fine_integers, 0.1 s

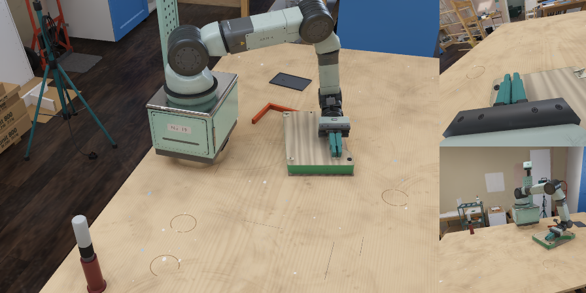R 442 30 825, 27 -91 -31, -96 -28 0, 6. Camera 557 -1236 1749, -30 76 -58, 94 34 -5
44207,3039,82520,16763,-12553,12170,618

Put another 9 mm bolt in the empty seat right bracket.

44236,3001,82288,16799,-12567,12168,27
